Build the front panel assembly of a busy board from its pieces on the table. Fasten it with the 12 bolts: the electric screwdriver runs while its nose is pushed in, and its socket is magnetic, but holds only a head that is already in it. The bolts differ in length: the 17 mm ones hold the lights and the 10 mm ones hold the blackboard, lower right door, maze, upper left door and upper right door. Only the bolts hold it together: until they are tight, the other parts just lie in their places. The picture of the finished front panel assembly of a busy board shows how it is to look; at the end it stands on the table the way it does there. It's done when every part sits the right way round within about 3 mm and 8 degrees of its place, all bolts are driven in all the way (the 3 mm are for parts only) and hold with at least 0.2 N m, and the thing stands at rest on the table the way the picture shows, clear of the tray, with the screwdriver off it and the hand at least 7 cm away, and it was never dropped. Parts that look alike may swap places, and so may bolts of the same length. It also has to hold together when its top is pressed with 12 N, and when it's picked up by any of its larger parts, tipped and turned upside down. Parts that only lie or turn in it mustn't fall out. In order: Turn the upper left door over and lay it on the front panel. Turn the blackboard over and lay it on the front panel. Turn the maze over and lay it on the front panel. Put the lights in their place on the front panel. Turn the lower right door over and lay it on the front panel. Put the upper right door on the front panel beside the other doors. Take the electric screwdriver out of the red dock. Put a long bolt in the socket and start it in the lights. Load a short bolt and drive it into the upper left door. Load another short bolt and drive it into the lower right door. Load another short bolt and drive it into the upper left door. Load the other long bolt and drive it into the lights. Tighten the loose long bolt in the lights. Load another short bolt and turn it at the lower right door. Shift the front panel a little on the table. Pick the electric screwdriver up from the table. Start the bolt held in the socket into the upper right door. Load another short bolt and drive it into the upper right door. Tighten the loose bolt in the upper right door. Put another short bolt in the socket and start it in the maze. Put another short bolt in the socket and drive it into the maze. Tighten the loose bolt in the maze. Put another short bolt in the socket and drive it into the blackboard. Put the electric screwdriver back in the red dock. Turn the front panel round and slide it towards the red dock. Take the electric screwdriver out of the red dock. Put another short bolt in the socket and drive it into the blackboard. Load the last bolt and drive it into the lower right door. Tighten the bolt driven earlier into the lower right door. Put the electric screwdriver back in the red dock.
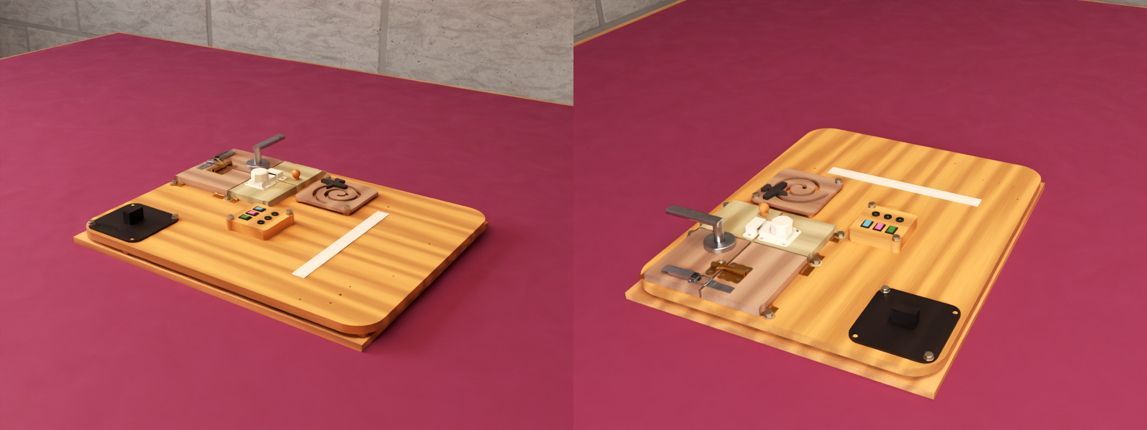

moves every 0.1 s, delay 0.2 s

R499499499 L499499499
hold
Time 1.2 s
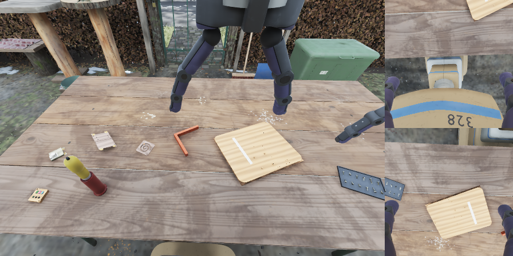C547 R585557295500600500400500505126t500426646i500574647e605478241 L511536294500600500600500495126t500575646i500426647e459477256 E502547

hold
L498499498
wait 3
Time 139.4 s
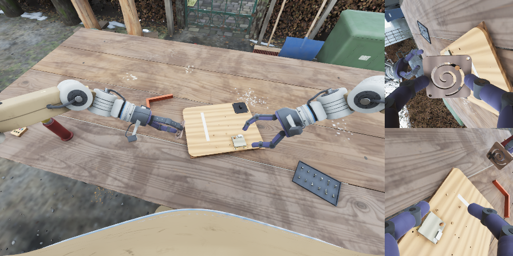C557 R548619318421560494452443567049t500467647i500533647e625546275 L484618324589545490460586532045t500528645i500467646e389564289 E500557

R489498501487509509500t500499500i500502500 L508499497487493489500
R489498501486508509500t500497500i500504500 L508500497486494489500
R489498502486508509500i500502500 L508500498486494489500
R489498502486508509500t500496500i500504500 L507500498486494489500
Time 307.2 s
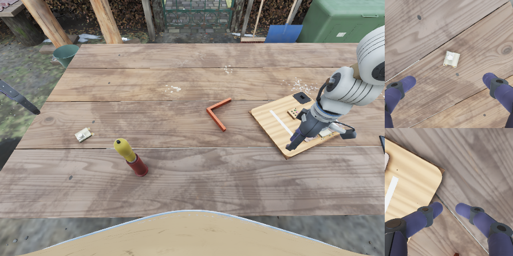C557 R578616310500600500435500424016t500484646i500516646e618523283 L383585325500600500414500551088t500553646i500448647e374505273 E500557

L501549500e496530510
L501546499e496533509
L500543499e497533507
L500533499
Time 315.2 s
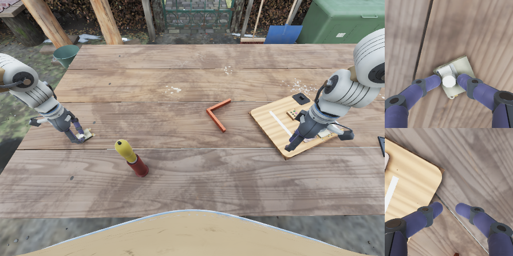C557 R578618310500600500435500424016t500484646i500516646e618523283 L387640332499600500465500594020t500518646i500482646e379540288 E500557

Lt500501500i500502500
Lt500498499i500505498
Lt500494497i500509496
Lt500491497i500511495
Lt500492497i500510496
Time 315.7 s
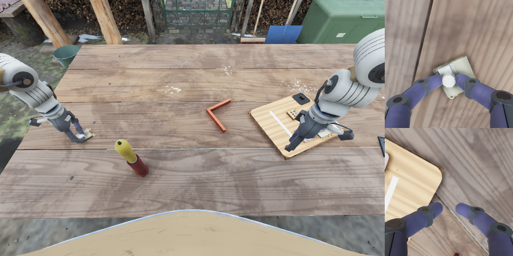C557 R578618310500600500435500424016t500484646i500516646e618523283 L387640332499600500465500594015t500516646i500485647e379540288 E500557

hold
Li500510496
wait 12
L501496499
L501491499
L501484499
L504478499500498500500
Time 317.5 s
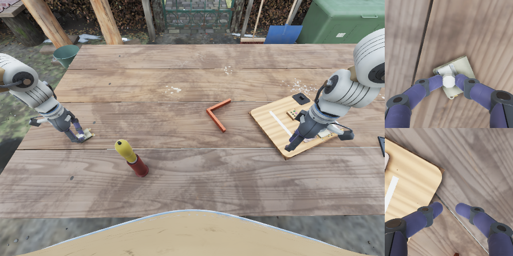C557 R578618310500600500435500424016t500484646i500516646e618523283 L387640332499600500465500594012t500515645i500486646e379540288 E500557

L511474500500493500500
L519475501500488500500
L530482503500481500500
L540488504500475500500
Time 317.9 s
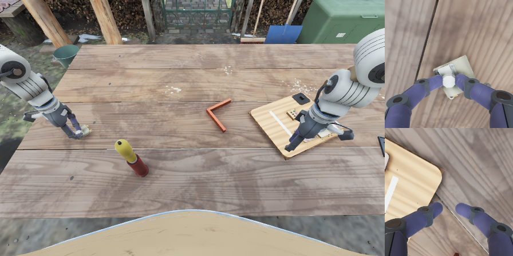C557 R578618310500600500435500424016t500484646i500516646e618523284 L389632332500600500461500592012t500515645i500486646e378535287 E500557

L545492505499473500500
L547493506499472500500e527499520
Re499500501 L548494506500471500500e530496521
L546494505500471500500e531496519
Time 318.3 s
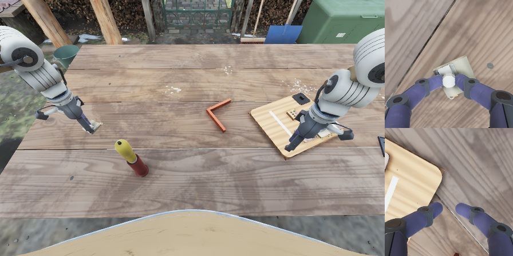C557 R578618310500600500435500424016t500484646i500516646e618523284 L405626335499600500433500574012t500515645i500486646e383534291 E500557

L548494505501470500500e535495519
Re499502502 L547496504500470500500
L547494505500471500500e537497515
Re500504500 L547495505500471500500e540495514
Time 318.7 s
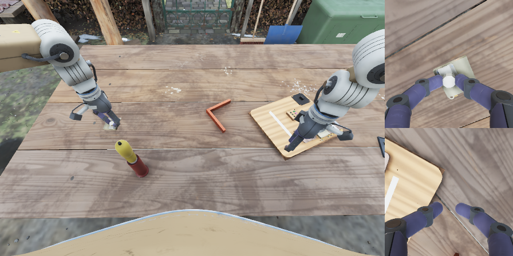C557 R578619310500600500436500424016t500484646i500516646e618524284 L425626337498600499408499539012t500515645i500486646e396534299 E500557

L546492506501471500500e541495511
L545494505501471499500
L541496504501473499500
L534495504501478500500e537500504
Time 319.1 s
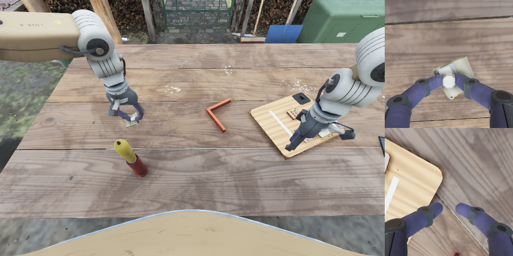C557 R578617310500600500435500424016t500484646i500516646e618523283 L445621340498600499400498496012t500515645i500486646e413530304 E500557

L524497502500485500500
L514498501500491499500
L505500500
L500498500501499500500
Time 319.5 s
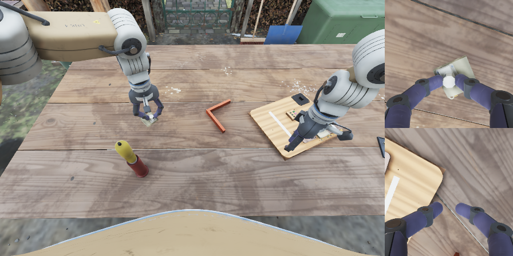C557 R578618310500600500436500424016t500484646i500516646e617524284 L460622342498600499406498466012t500515645i500486646e427532306 E500557

hold
hold
hold
B500499500
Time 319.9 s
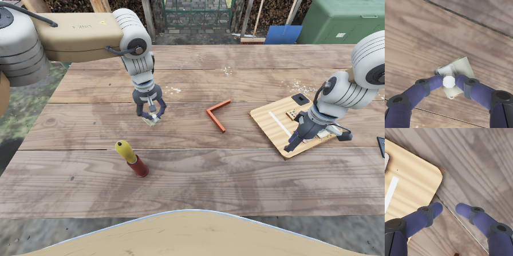C557 R578619310500600500436500424016t500484646i500516646e618524284 L462622342499600499408498460012t500515645i500486646e429533306 E500557

B501492496
B501478489
Li500510497 B502463483
B502452478
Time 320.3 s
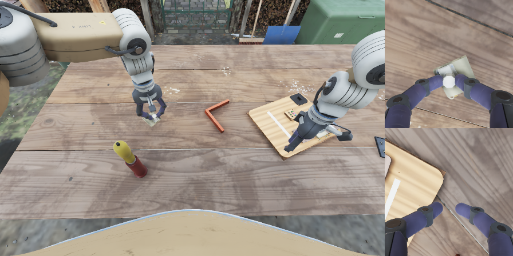C557 R579618310501600500435500424016t500484646i500516646e618524284 L463622342499600499408499460012t500515645i500486646e429533306 E500557

B502447475
B503444473
Li500510496 B503449476
B502457480
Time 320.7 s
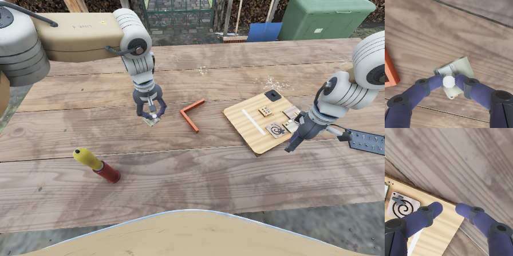C557 R578619310500600500435500424016t500484646i500516646e614524284 L462622342499600499408498461012t500515645i500486646e425533305 E500557

B501471486
B501485493
B502489495
B504480490
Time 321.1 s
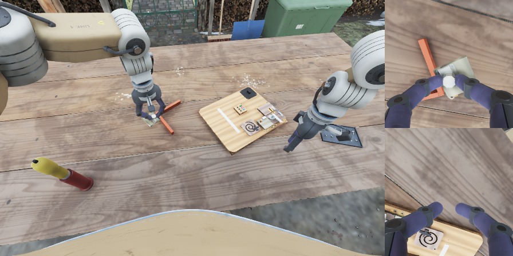C557 R577619310500600500435500424016t500484646i500516646e615524284 L461622342498600499408498460012t500515645i500486646e425533306 E500557

B506466484
B508454478
B510447475
B510445473
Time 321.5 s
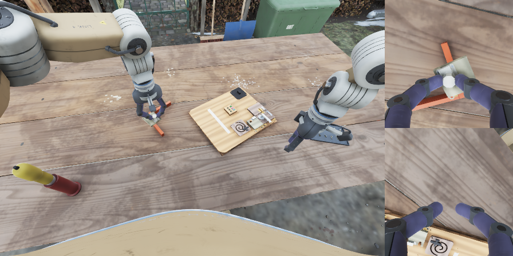C557 R579618310501600500435500424016t500484646i500516646e616524284 L463622342499600499408499460012t500515645i500486646e427533305 E500557

B509449475
B508458479
B506471486
B503485493
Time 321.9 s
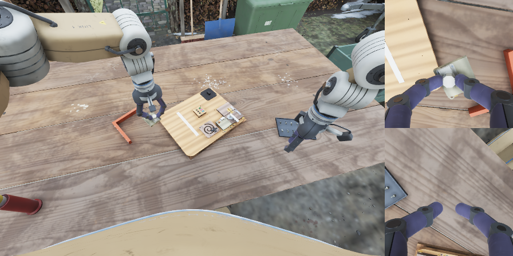C557 R578619310500600500435500424016t500484646i500516646e614524284 L462622342498600499408498461012t500515645i500486646e425533305 E500557

B502490495
B506480490
B511467484
B514456479
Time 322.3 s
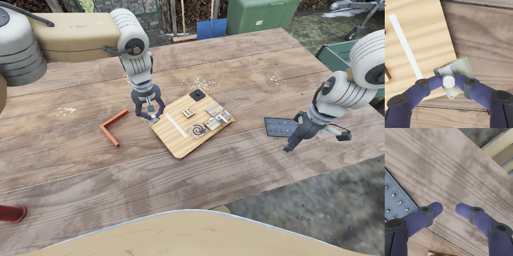C557 R578618310501600500436501423016t500484646i500516646e617524285 L462622342499600499408499460012t500515645i500486646e427533306 E500557

B517448475
B517447474
B516450475
B513459479
